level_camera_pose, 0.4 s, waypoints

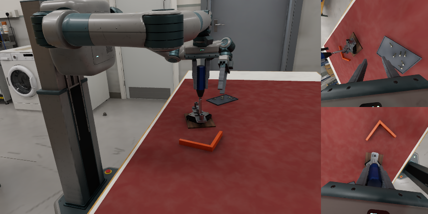R 150 307 962, -1 100 0, -100 -1 -3, 34. L 296 411 1203, -23 79 -57, 34 61 72, 56. Base. Camera 488, -2 38 93, 100 6 0
R537577491499600500400499497034 L574603551477579443534561572056 B500500500

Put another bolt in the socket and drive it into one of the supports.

R538577491499600501400499497024 L578603553479585452573546551056
